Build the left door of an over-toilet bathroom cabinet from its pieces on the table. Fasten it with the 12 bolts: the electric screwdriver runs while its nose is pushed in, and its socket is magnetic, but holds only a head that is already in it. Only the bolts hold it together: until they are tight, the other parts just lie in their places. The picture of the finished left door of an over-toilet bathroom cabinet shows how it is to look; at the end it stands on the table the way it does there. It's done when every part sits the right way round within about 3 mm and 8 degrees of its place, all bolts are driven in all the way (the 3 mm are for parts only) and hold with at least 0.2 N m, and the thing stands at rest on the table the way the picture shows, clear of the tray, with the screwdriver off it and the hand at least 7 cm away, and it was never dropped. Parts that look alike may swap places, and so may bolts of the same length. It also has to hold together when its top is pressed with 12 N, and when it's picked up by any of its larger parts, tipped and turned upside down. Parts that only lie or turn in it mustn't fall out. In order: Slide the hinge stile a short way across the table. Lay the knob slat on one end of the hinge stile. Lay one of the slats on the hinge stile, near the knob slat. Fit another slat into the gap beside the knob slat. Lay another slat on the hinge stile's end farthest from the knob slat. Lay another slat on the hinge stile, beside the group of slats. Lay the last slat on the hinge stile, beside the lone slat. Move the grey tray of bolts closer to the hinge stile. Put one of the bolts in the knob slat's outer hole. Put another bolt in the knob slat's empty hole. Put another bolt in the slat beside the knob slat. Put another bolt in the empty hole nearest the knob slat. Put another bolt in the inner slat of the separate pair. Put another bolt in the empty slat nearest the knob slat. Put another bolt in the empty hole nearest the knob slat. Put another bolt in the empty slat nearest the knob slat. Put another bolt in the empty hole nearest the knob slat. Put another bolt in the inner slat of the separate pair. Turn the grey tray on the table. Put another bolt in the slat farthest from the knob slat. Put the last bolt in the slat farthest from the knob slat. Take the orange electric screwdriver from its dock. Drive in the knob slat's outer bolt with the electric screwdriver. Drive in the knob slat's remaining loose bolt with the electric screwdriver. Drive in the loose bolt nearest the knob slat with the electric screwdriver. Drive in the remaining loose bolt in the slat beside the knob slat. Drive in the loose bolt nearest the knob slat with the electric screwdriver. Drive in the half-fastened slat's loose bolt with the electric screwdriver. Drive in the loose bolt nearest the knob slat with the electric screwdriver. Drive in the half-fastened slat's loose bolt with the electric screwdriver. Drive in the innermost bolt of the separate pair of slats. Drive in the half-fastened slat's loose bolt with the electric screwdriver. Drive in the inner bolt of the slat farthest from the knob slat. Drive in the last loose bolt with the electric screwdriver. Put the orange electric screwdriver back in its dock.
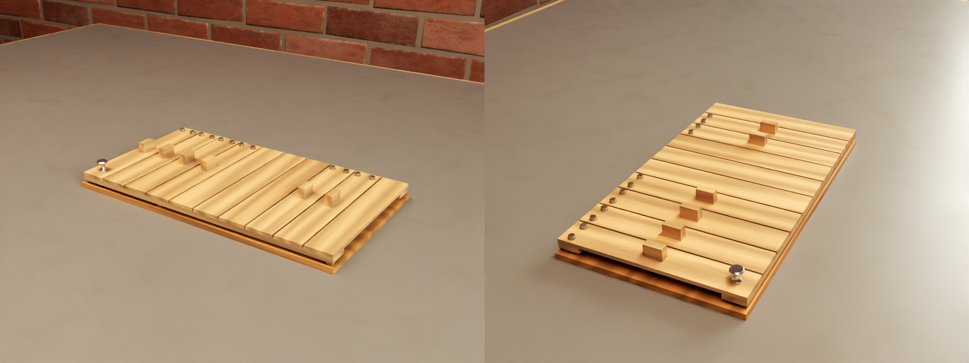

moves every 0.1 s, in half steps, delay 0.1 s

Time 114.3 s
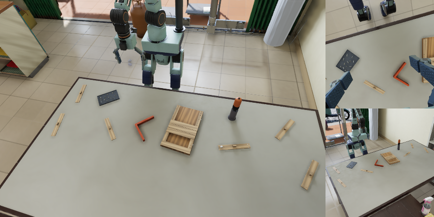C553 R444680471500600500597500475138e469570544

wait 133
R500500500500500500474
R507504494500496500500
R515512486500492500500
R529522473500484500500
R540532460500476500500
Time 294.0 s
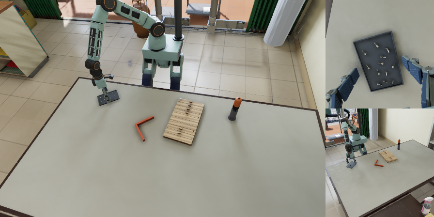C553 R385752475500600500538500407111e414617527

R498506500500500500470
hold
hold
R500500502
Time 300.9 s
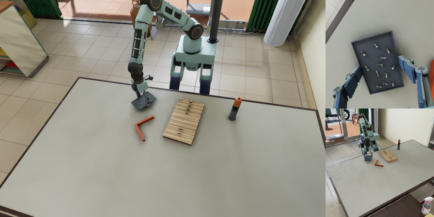C553 R451749460500600501569501428096e478615515

R519494502500456500500
R519494502500454500500e491502514
R517494502500456500500
R517492502500456498500
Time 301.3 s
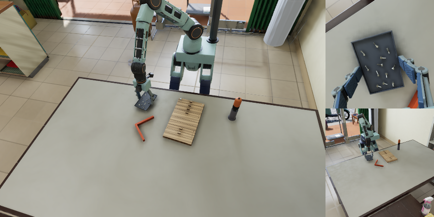C553 R455749461499600501592501460096e476615518

R518492500500456498500
R518494500500456500500
R517496502500456500500
R516496500500458500500
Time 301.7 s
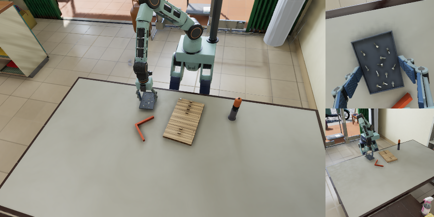C553 R458748461500600501599501489096e476615519

R517500502500462500500
R515504501500468500500
R511508502500476500500
R507514503500484500500
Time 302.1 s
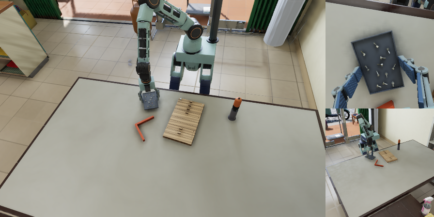C553 R461750461499600501598501518096e475616520

R504514501500492500500
R502510501500496500500
R502504500
hold
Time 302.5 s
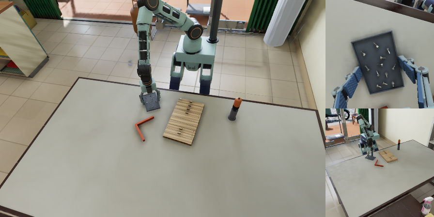C553 R462753462499600501596500527096e473618519

R500504500
hold
hold
hold
hold
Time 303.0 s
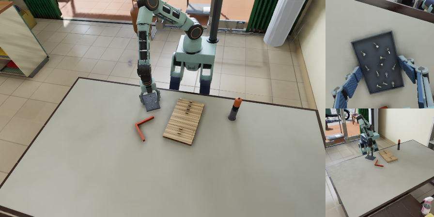C553 R462753462499600500596500527096e473618519

R500508500500500500520
hold
hold
hold
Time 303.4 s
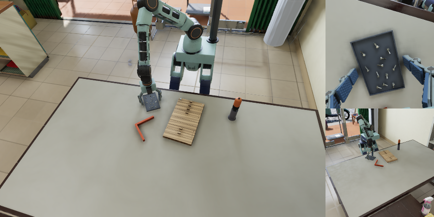C553 R462754461500600500596500527116e473619518

hold
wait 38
R500498500
R500486500e495490505
R500470500e495474505
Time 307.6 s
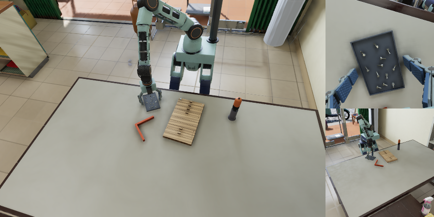C553 R462754462499600500596500527116e473619518

R500458500e498458500
R500450500e500448498
R500444502e500440498
R500440502e498436499
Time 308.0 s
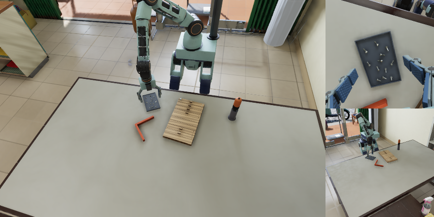C553 R462745461499600500596500527116e473610519

R500442500e493438497
R500450500e488442494
R500462500e486452493
R500476500e486466493
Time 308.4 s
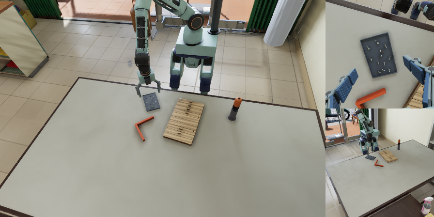C553 R462732462499600500596500527116e474596520

hold
R500500500
hold
hold
